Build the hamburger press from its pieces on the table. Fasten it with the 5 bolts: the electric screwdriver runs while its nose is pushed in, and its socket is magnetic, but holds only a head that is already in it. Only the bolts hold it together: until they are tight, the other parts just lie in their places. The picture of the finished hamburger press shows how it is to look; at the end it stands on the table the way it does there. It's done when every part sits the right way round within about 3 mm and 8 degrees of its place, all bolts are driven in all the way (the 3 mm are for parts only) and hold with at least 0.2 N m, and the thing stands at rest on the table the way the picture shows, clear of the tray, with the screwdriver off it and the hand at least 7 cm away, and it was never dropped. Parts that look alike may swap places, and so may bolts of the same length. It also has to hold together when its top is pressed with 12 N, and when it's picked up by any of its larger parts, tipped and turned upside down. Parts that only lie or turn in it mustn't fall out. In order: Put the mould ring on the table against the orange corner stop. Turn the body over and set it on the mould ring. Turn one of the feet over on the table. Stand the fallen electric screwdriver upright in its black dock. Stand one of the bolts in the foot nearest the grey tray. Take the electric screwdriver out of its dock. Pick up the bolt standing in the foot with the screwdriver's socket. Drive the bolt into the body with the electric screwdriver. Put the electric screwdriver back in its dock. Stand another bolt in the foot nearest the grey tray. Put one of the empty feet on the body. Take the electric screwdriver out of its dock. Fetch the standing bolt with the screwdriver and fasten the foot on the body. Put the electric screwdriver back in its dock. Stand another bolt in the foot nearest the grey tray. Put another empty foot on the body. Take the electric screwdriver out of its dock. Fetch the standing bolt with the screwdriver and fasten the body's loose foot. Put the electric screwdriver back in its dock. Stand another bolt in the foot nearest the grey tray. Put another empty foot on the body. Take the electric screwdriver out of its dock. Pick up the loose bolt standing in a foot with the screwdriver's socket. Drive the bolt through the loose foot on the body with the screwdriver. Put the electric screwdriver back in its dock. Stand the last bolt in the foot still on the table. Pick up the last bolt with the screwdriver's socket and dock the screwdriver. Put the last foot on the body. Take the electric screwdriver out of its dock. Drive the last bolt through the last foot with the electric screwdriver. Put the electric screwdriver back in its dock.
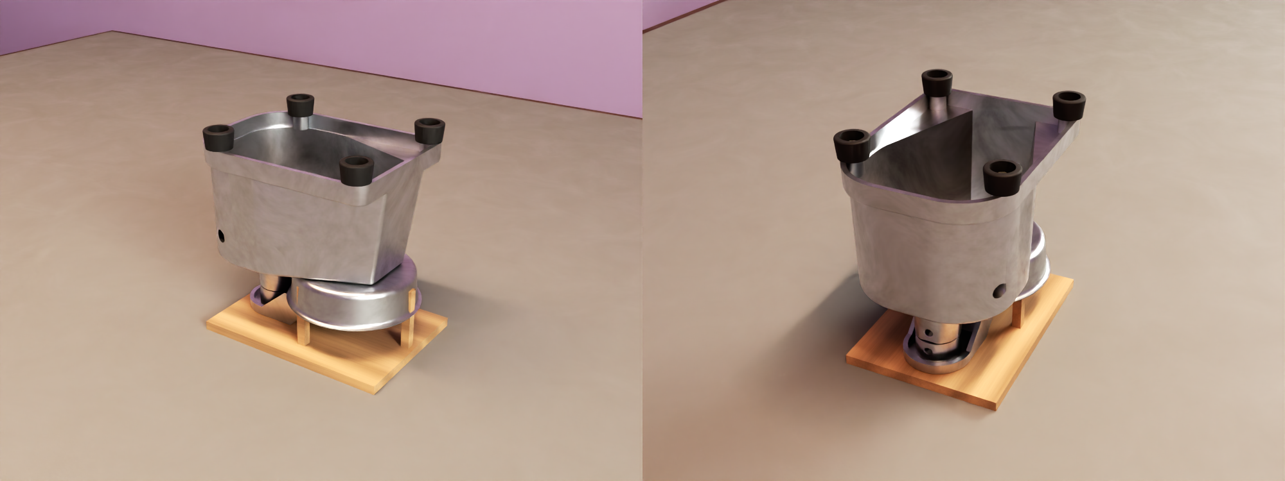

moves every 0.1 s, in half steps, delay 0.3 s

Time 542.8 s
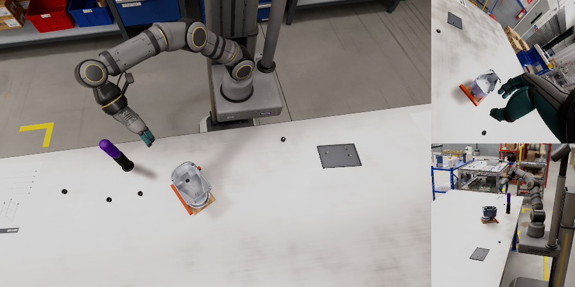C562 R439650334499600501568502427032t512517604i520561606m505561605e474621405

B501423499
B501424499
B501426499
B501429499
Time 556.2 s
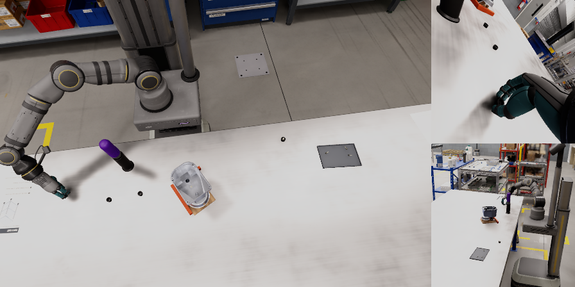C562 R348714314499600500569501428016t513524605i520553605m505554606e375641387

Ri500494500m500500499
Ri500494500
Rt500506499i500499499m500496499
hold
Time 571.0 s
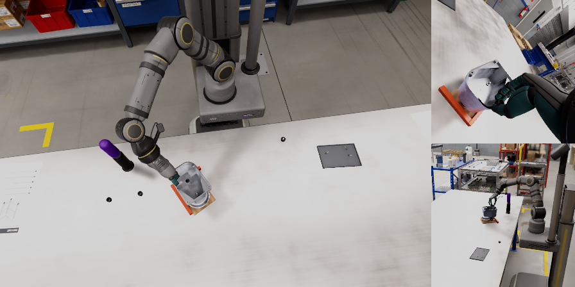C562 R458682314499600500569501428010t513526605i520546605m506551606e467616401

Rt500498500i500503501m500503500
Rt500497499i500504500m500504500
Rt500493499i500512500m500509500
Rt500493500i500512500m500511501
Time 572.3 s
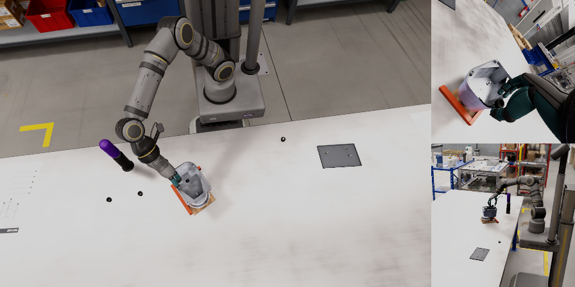C562 R458682314498600500569501428032t512517604i520561606m505564605e467616401

R495466496m500496500
R495474496m500497500
hold
R499494498
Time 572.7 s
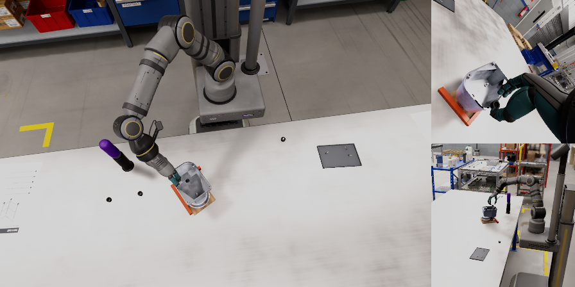C562 R458678314498600500569501428032t512517604i520561606m506564606e468615401

hold
hold
hold
hold
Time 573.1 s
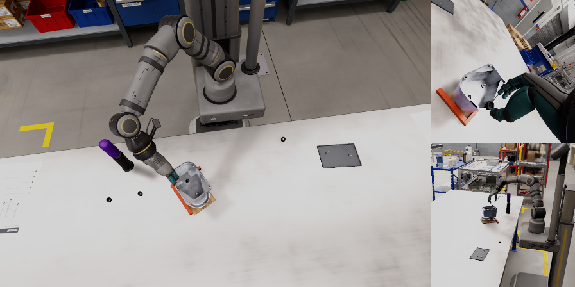C562 R457675313498600500569501428031t512517604i520561606m506561606e468615401

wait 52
Rt500498501i500504501m500501500
Rt500489502i500513502m499509501
Rt500479501i499520501m499519501
Rt500476499i498523498m498525500
Rt500482497i498516497m498520499
hold
hold
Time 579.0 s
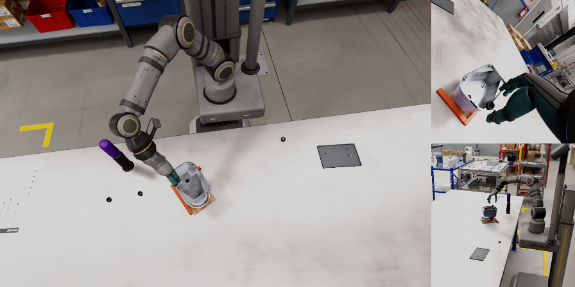C562 R457675313498600500569501428060t512503606i519577607m505574607e468615401

hold
hold
hold
hold
hold
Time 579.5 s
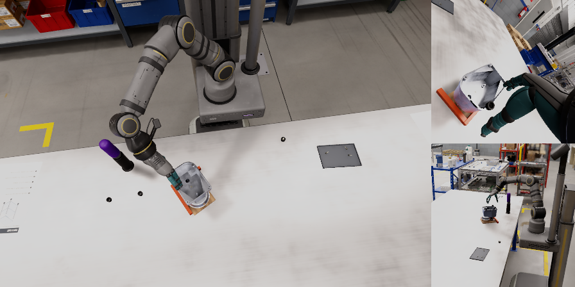C562 R457675313498600500569501428081t512489603i518589604m503589606e468615401

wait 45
R496484500501502497500
R488462504502506495500t500501500i500497501m500499499
R475446509504514486500t500504501i500493501m500496499
R460444515506522478500t500506501m500496500
R450454520509528470500t500506501m500494500
R444466523511532465500t500509502i500498501m500497501
R446474522510534463500t501519501i500490501m500494500
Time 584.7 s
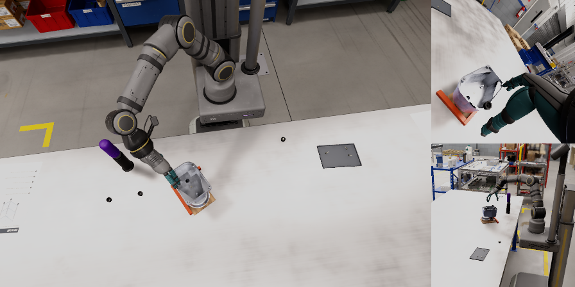C562 R456670314501600501567500426081t512491604i518586605m503588605e469615401

R444480523510534463500t501526500i500484501m500492500
R445486525510534463500t501521499
R445490525510532463500t500486499i500509499m500502500
R446494527509532461500m500505500
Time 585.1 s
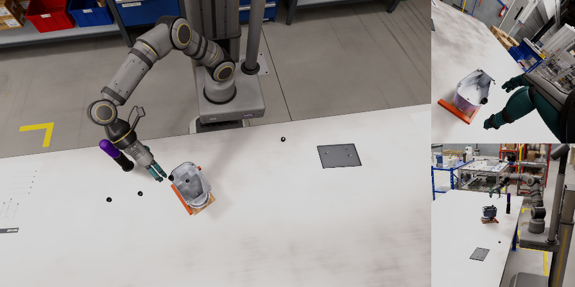C562 R448664317519598504554493416067t513502606i518579606m503582605e465616402

R445496529509532461500
R443498529509532461500i500504499
R443500529509532461500
R442502527509532461500
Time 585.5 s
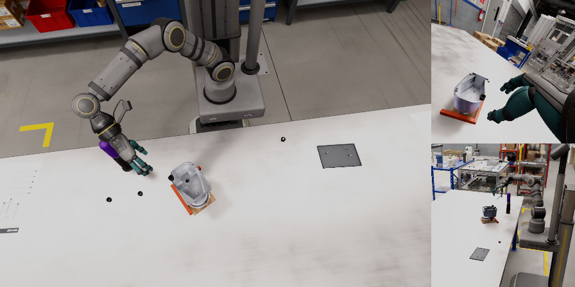C562 R440662321539592504536489407061t513505606i518578606m503579605e460619404

R440506528506532460500
R440508528506530460500
R441510530506530460500
R439512531506530460500
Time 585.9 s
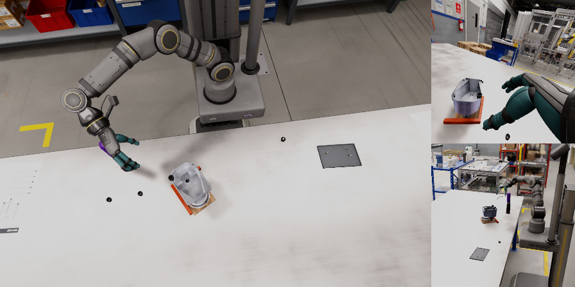C562 R431662326558581499516487402072t513497605i518581605m503581605e455622406

R438514533503530460500
R437518534503530460500
R435522535502528458500
R433528536502528458500
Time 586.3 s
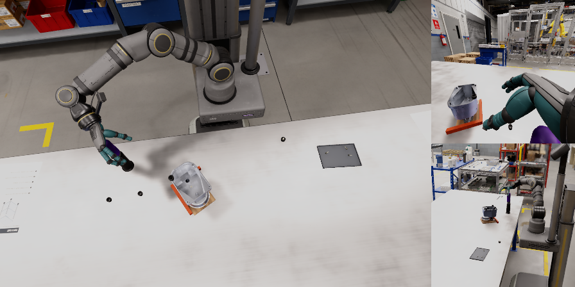C562 R422663331573567490496489401072t513497605i518581605m503581605e450627408

R431534537502528458500
R434542533501526461500
R440548528499524464500
R459552520499518473500
